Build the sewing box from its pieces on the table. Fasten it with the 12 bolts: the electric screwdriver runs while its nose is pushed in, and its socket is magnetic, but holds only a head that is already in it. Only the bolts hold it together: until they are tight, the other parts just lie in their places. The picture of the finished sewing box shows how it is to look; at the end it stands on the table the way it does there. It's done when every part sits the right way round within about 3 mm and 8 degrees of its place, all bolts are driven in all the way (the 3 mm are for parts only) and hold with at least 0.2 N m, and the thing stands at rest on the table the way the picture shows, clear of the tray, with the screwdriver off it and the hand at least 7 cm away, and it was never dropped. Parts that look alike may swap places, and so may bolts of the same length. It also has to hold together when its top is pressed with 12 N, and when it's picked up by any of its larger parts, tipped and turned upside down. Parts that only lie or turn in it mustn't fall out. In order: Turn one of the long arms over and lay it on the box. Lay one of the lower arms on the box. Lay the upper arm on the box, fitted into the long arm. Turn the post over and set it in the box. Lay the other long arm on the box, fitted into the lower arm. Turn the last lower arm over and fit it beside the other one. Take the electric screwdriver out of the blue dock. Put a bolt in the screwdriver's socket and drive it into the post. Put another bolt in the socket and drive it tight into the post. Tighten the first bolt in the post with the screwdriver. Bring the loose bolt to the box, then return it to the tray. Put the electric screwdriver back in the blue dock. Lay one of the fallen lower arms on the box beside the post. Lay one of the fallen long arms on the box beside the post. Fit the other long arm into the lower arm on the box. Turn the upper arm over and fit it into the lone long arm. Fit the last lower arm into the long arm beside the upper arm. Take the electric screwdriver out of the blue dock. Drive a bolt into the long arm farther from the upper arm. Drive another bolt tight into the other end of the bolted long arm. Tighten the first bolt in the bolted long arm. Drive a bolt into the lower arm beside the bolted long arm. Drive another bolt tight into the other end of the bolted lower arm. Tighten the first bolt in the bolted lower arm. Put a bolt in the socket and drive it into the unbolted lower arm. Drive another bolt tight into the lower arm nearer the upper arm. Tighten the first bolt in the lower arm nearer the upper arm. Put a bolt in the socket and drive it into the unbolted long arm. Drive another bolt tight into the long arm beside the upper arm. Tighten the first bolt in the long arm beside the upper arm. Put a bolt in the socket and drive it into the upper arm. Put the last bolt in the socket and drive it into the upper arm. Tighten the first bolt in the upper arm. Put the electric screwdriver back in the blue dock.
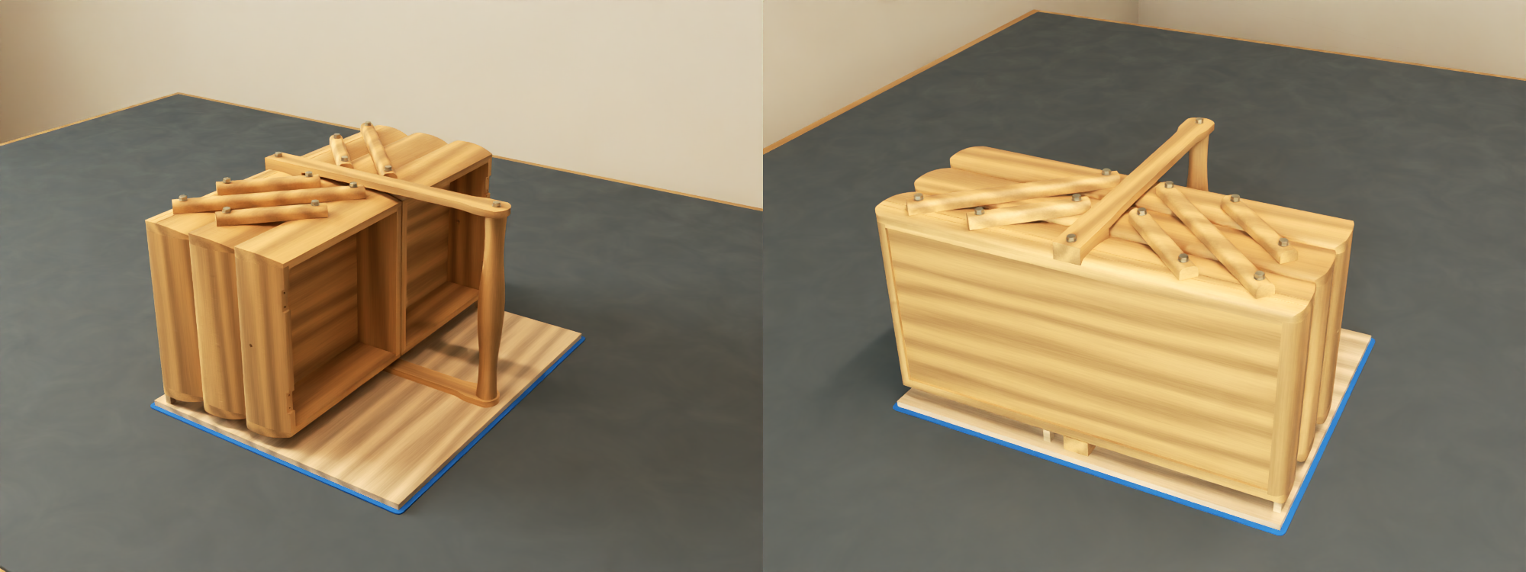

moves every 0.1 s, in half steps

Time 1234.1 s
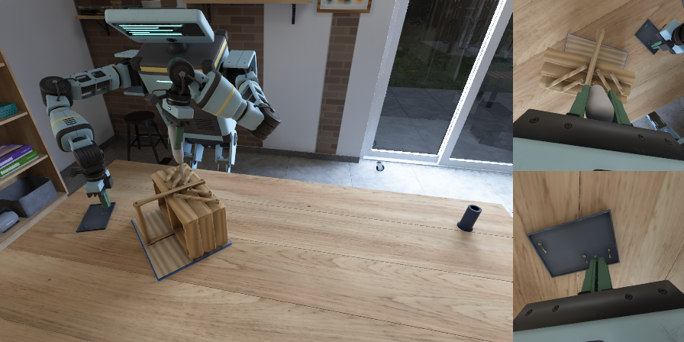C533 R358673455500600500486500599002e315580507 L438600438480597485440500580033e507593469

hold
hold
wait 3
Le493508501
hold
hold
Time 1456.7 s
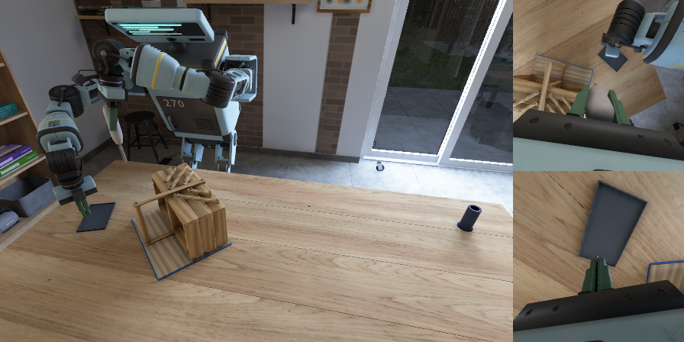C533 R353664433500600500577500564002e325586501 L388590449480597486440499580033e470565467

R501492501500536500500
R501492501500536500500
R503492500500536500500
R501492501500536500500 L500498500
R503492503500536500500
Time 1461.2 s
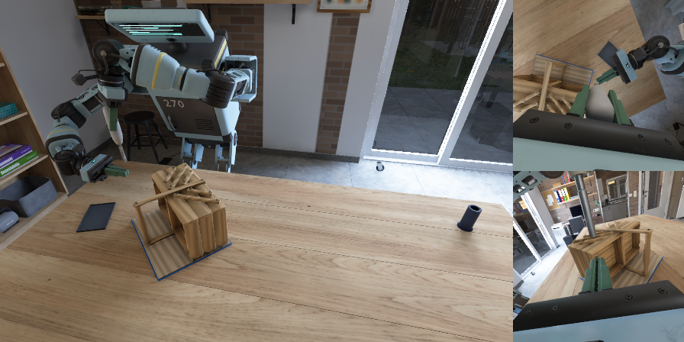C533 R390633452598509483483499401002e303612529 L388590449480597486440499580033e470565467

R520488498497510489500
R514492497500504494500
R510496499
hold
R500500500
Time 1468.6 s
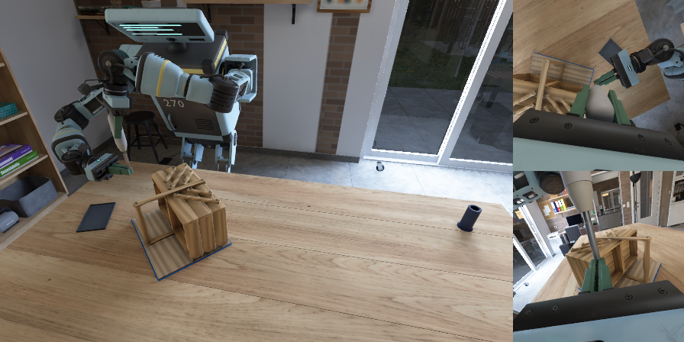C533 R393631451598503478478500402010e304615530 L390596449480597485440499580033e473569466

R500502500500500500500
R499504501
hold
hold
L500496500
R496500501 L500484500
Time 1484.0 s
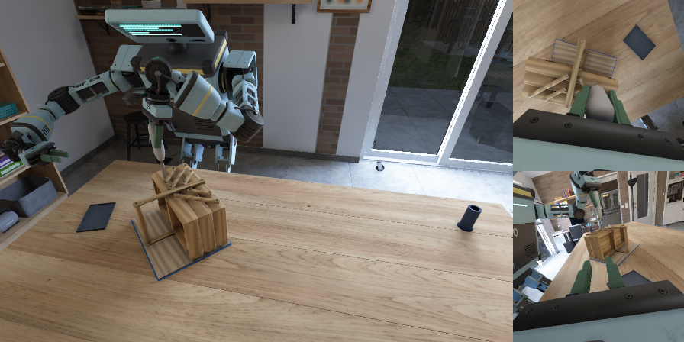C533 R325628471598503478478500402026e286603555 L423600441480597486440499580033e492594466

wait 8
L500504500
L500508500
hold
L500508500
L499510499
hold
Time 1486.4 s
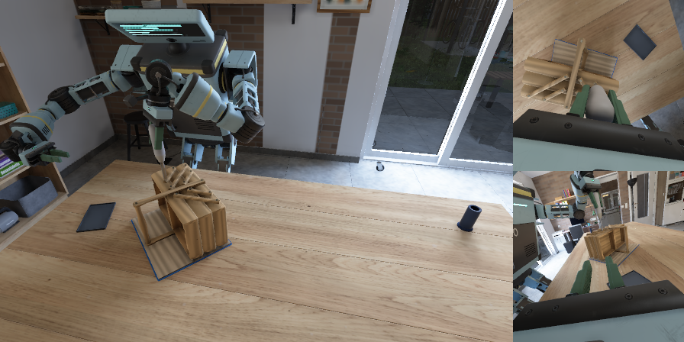C533 R325628472598503478478500402026e286603555 L423602441480597485440500580033e493595467

hold
hold
hold
hold
hold
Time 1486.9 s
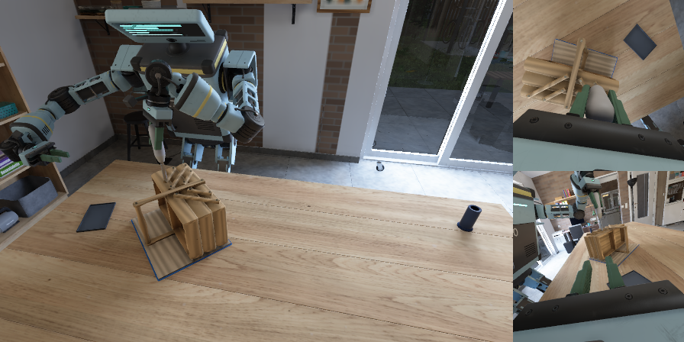C533 R325628472598503478478500402026e286603555 L422602441480597486440500580033e493595467

L500510500
hold
hold
L499510499
hold
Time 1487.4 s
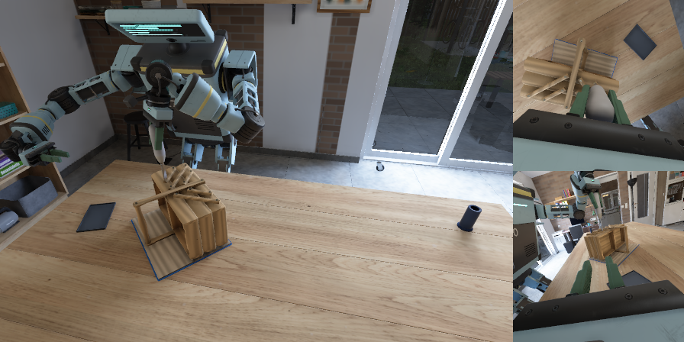C533 R325628472598503478478500402026e286603555 L423602441480597485440500580033e493595467

hold
L500510500
L500512500
hold
L499510499
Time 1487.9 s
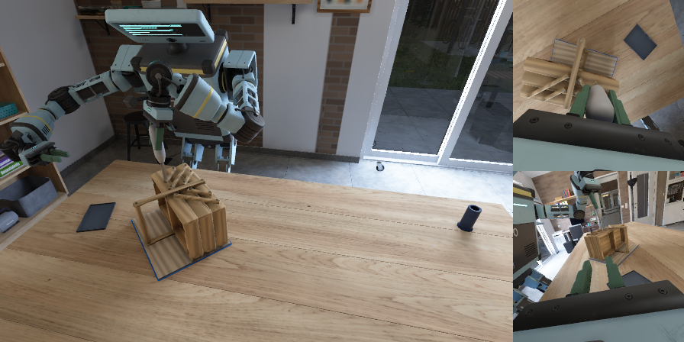C533 R325628472598503478478500402026e286603555 L423602441480597485440500580033e493595467

hold
hold
L500510500
hold
hold
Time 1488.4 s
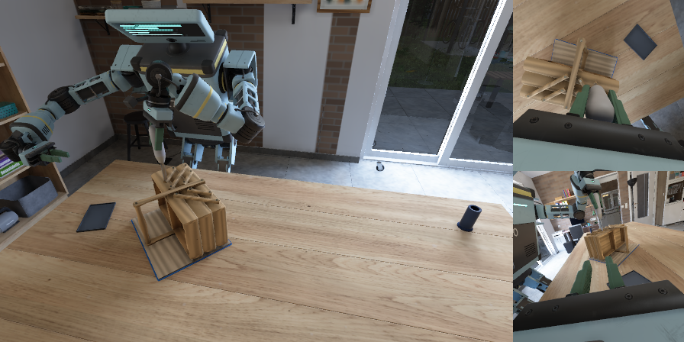C533 R325628472598503478478500402026e286603555 L423603441480597485440500580033e493595467

L499512499
hold
hold
hold
hold
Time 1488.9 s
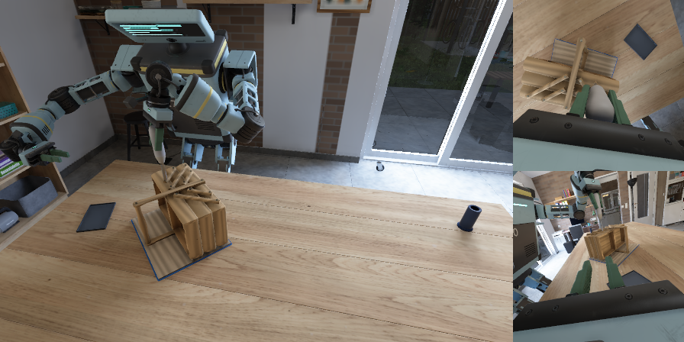C533 R325628472598503478478500402026e286603555 L422603441480597485440500580033e493595467

hold
hold
hold
hold
L500510500
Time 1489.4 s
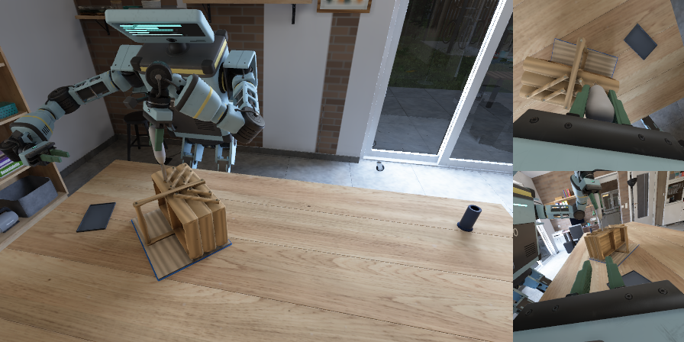C533 R325628472598503478478500402026e286603555 L422603441480597485440500580033e493595467

hold
L499512499
L499512499
hold
hold
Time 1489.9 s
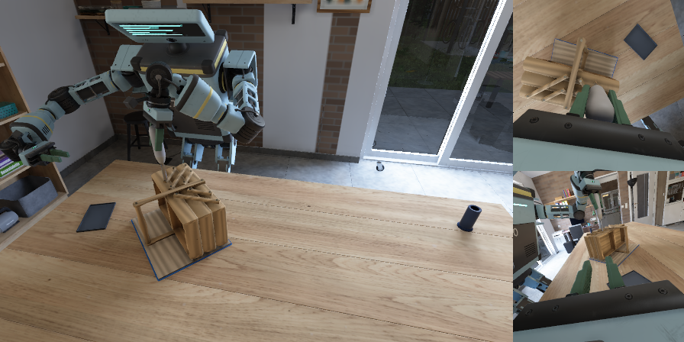C533 R325628472598503478478500402026e286603555 L422603441480597485440500580033e493596467

L499510499
hold
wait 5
Le497516503
hold
hold
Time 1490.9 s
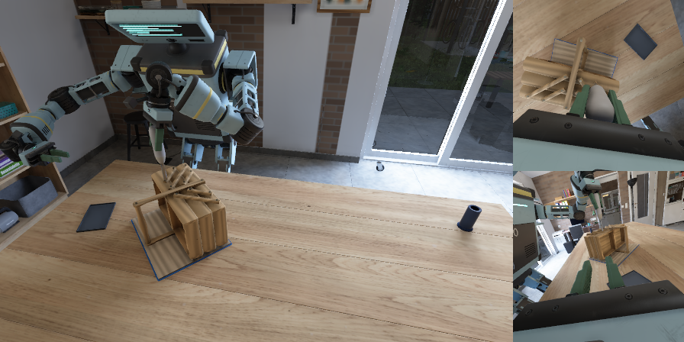C533 R325628472598503478478500402026e286603555 L422603441480597485440500580033e492597467

hold
L499502499
L499492499e504490499
L499490499
L500490500e509482497
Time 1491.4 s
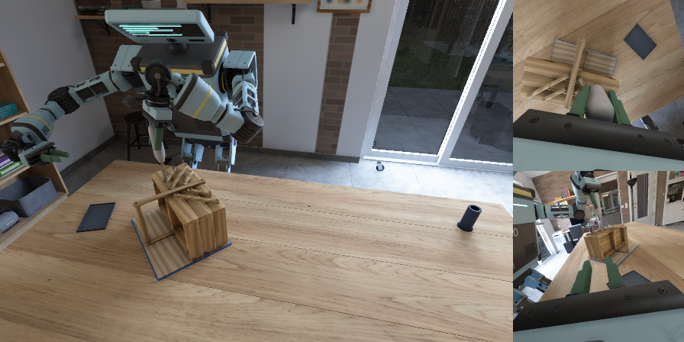C533 R325628471598503478478500402026e286603555 L422602441480597486440499580033e492595467

L500486500
Le511480497
hold
hold
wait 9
L500496500
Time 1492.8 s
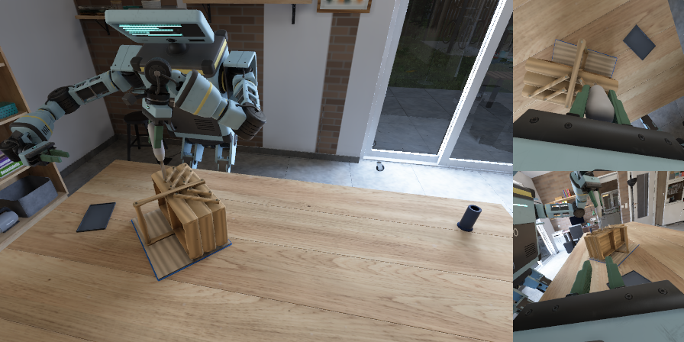C533 R325628471598503478478500402026e286603555 L422600441480597486440499580033e494591466

L500490500
L501484501e506478497
L500476503e511464497
L501470504e511458497
L502472520e517460498
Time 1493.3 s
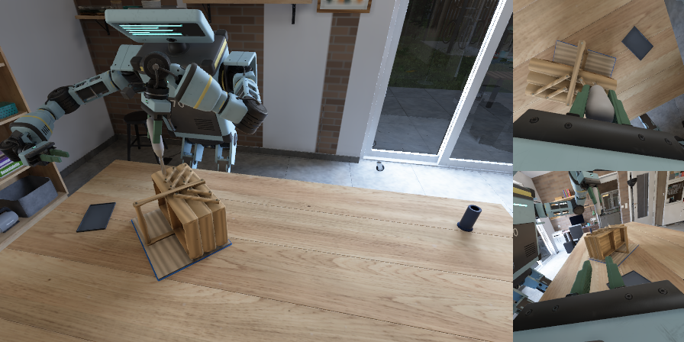C533 R325628471598503478478500402026e286603555 L422595442480597486440499580033e497583466

L505480537e523466500
L506488555e528466503
L507494562e532464505
L506506552e527470505
L504508535e521474505
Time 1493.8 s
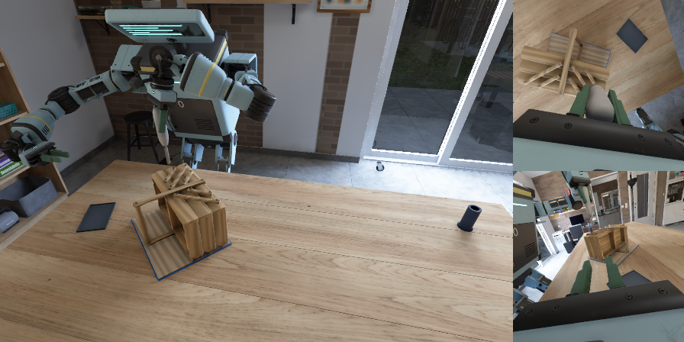C533 R325628471598503478478500402026e286603555 L423594455480597485440500580033e503576467

L502508517e514480503
L500506506
Le504492501
L500498500
hold
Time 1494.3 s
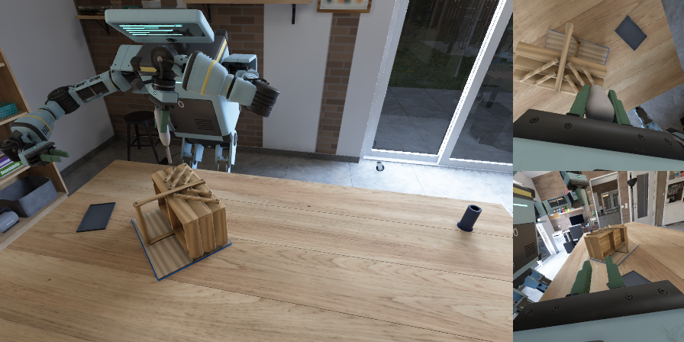C533 R325628471598503478478500402026e286603555 L424595457480597486440499580033e505573467

hold
hold
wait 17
L504504501
L508514506
L508518506
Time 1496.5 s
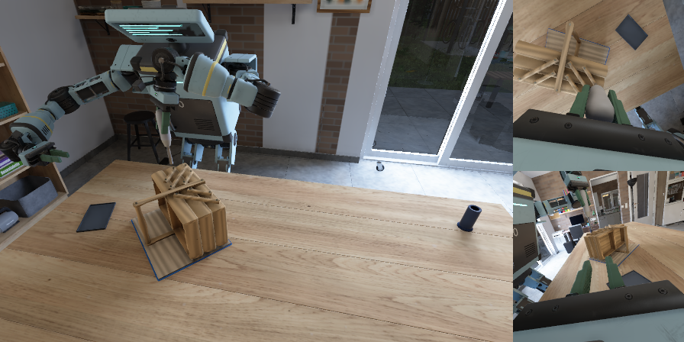C533 R325628471598503478478500402026e286603555 L424597457480597486440499580033e506574467

L506516503
L501510501
L500504500
hold
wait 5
L500500500
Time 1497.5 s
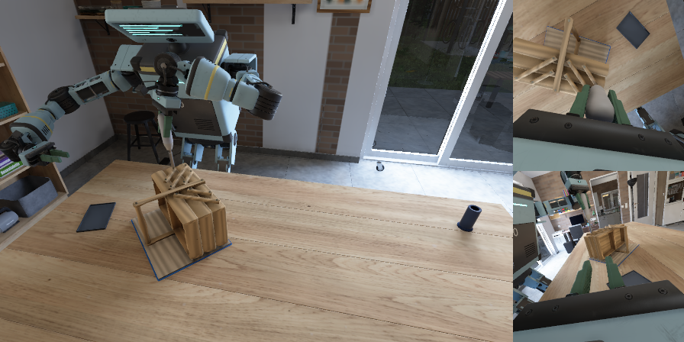C533 R325628471598503478478500402026e286603555 L425600458480597486440499580033e507576468

L499504501
L499506501
L500506500
L500506500
L500508500
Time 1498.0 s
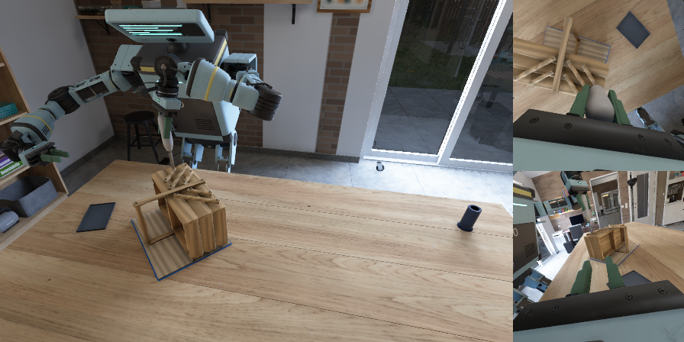C533 R325628472598503478478500402026e286603555 L425601458480597486440499580033e508576468

L500510500
L501512499
L501512499
L500512500
L500510500
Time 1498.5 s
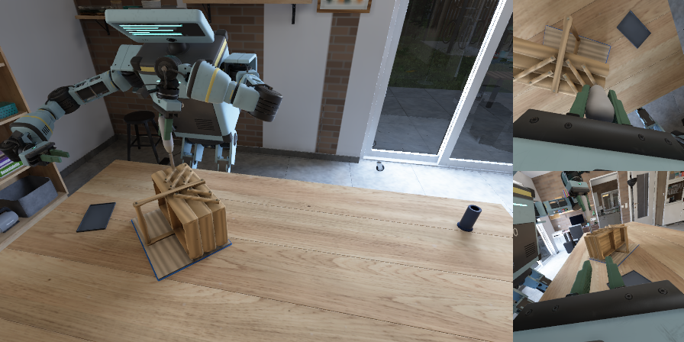C533 R325628471598503478478500402026e286603555 L425602458480597486440499580033e508577468

L500510500
hold
hold
hold
hold
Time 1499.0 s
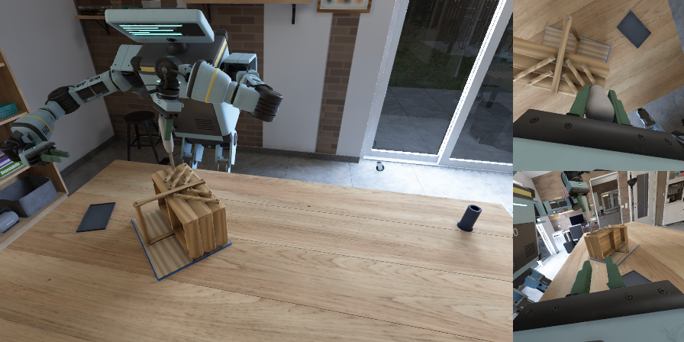C533 R325628472598503478478500402026e286603555 L425602458480597486440499580033e508577468

hold
hold
L500508500
hold
hold
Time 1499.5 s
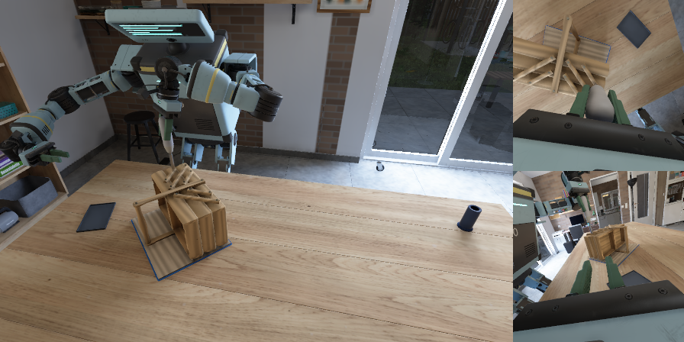C533 R325628472598503478478500402026e286603555 L425602458480597485440499580033e508577468

hold
hold
L500508500
hold
L500508500
